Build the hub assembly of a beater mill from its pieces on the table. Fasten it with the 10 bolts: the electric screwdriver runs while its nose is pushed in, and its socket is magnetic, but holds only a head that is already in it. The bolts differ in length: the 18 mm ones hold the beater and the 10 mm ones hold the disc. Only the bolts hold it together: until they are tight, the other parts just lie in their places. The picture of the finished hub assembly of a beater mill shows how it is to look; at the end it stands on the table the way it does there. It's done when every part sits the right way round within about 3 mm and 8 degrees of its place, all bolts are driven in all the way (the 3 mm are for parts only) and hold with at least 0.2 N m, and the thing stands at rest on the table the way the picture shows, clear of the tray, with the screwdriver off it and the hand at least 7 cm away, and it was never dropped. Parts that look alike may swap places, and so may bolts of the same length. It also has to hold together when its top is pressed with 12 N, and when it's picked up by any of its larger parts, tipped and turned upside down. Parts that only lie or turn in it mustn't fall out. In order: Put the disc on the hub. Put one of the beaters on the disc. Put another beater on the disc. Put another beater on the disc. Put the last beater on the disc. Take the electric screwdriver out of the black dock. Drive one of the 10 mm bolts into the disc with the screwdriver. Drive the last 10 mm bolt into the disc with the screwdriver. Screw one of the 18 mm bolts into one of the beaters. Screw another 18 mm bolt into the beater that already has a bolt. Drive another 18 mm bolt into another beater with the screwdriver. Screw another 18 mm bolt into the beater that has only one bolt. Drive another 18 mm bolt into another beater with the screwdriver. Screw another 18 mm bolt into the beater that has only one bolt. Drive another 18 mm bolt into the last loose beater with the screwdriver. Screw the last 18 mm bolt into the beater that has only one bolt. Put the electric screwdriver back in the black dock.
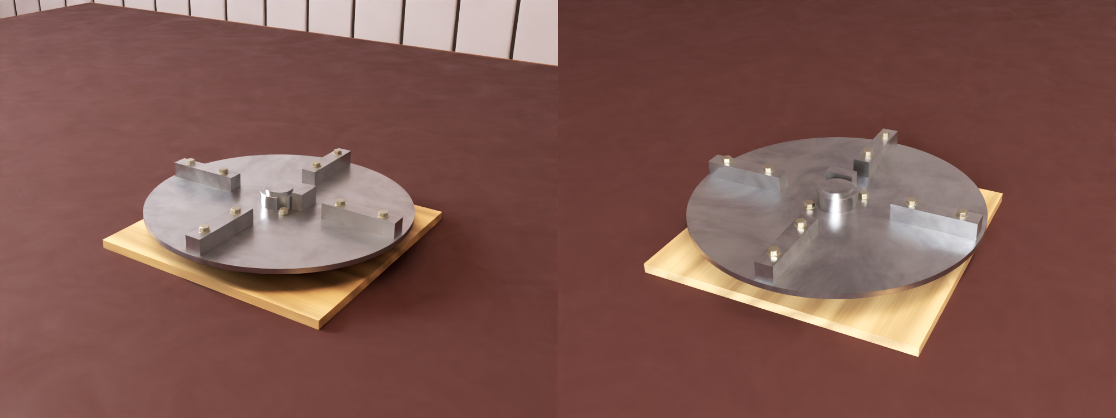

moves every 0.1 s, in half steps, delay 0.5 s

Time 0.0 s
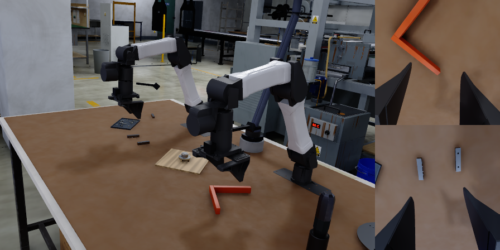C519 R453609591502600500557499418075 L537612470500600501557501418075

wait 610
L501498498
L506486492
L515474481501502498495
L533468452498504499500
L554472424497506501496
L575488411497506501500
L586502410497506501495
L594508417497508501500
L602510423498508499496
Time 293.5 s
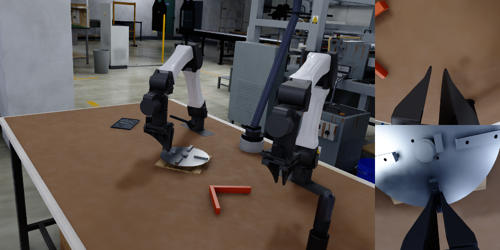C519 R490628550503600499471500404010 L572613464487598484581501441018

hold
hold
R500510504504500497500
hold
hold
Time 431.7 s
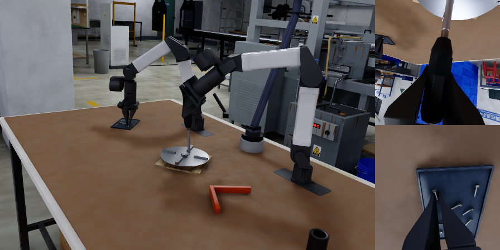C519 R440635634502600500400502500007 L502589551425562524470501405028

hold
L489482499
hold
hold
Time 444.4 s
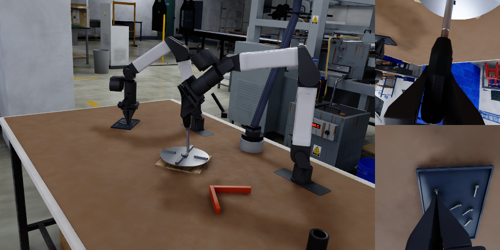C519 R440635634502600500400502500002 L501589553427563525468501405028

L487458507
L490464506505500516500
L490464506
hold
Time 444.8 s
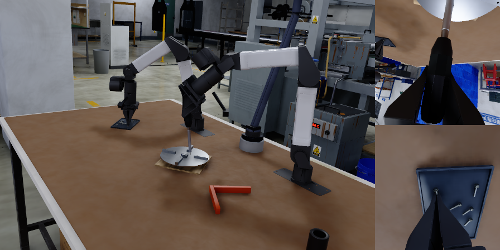C519 R440635634502600500400502500002 L502588552427565524470501405028

hold
hold
hold
hold
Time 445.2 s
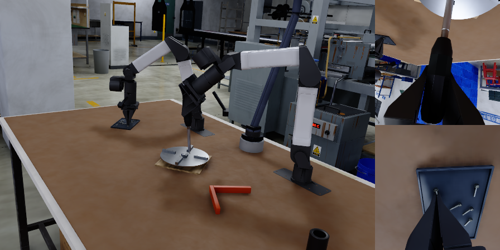C519 R440635634502600500400502500002 L502588552426563524470501405028

hold
hold
hold
hold
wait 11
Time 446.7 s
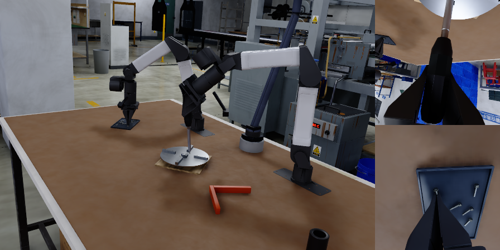C519 R440635634502600500400502500002 L502588552426563524470501405028

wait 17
L486470506502500513500
L482478504501502512500
L481480506
L479482505502502510500
L481482506
L483482507
hold
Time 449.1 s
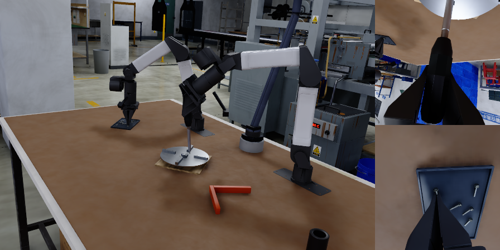C519 R440635634502600500400502500002 L502588552426563524470501405028

L483482507
hold
L484484505
hold
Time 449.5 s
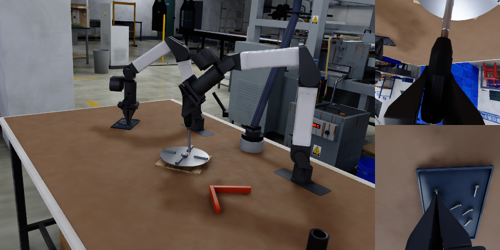C519 R440635634502600500400502500002 L502589552427564524469500405028

L485486508
L485484508
hold
hold
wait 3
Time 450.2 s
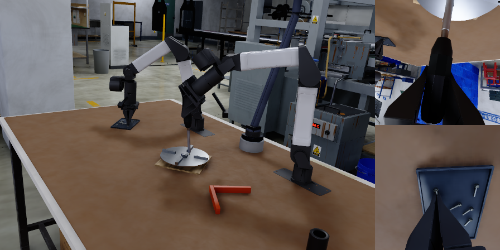C519 R440635634502600500400502500002 L501589552427564524469500405028

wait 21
L486484506
hold
L486486504
L486486504
hold
hold
hold
hold
hold
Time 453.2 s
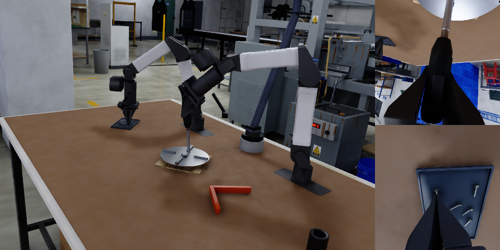C519 R440635634502600500400502500002 L501589552426563524469500405028

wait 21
L489486503
L499486502506500510500
L510486503510500512500
L518488505509500514500
L522490505508502515500
L521484502508502515500
L520486501508502515500
L512496499504502509500
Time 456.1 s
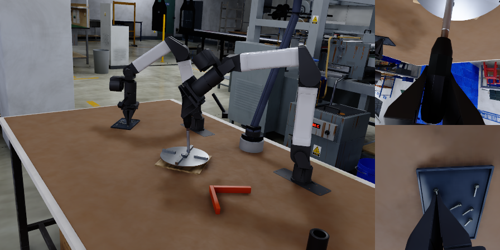C519 R440635634502600500400502500002 L502589552426562524469501405028

L504504497503502504500
L501510498500502500500
L501512498
hold
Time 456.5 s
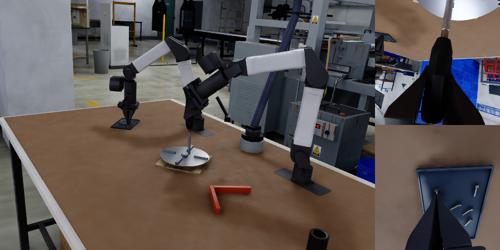C519 R440635634502600500400502500002 L505590552422557526469501405028

hold
hold
hold
hold
hold
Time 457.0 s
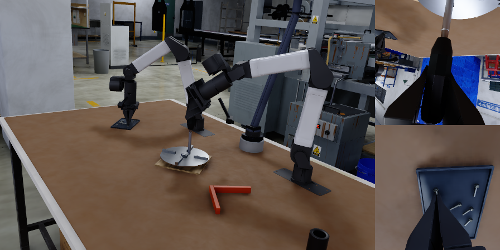C519 R440635634502600500400502500002 L505590551421555526469500405028

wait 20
L501510498
L504494502502500501500
L503476506503500504500
L510496498500500496500
L517532489496500486500
L530558486493500476500
L543582482488500467500
L553596481487500461500
L559606479485500456500
L560610477483500455500
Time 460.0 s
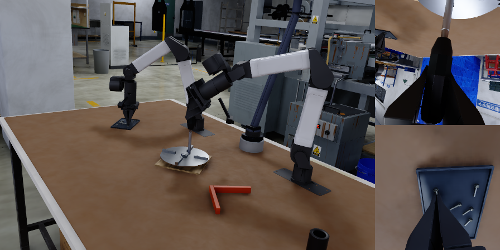C519 R440635634502600500400502500002 L506590551421556526469501405028

L561610476
L562606474483500455500
hold
L563608475
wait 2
L561604476485500456500
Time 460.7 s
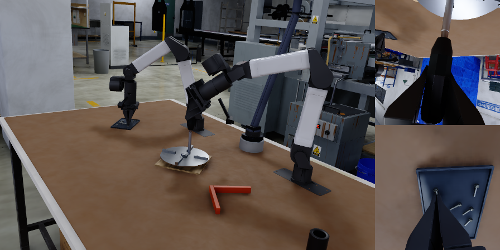C519 R440635634502600500400502500002 L506591551421556526469501405028

L539560482489500474500
L512504490497500494500
L506490494498500499500
L506492494498500499500
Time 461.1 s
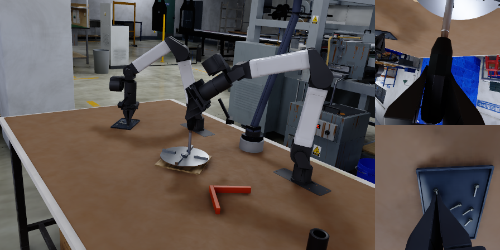C519 R440635634502600500400502500002 L506591551421556526469501405028

hold
hold
hold
hold
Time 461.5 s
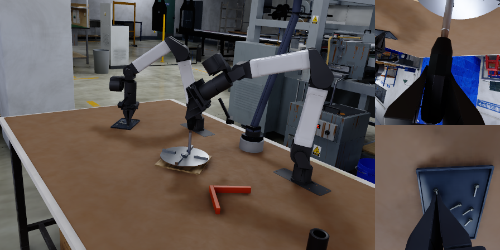C519 R440635634502600500400502500002 L505590551421555526469501405028

hold
hold
hold
hold
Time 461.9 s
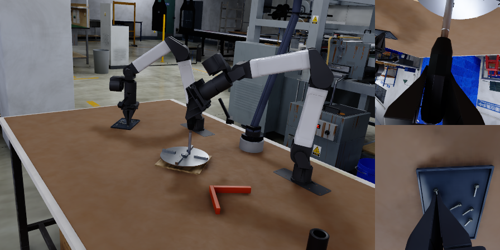C519 R440635634502600500400502500002 L505590551421555526469501405028

hold
hold
hold
hold
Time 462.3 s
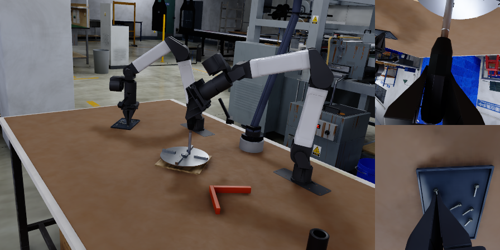C519 R440635634502600500400502500002 L505590551421555526469501405028

hold
hold
hold
hold
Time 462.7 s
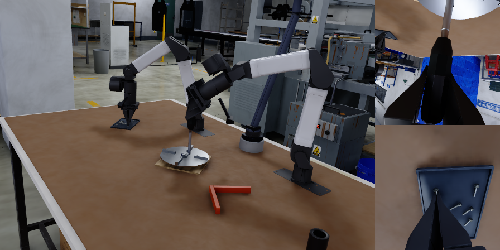C519 R440635634502600500400502500002 L505590551421555526469501405028

hold
hold
hold
hold
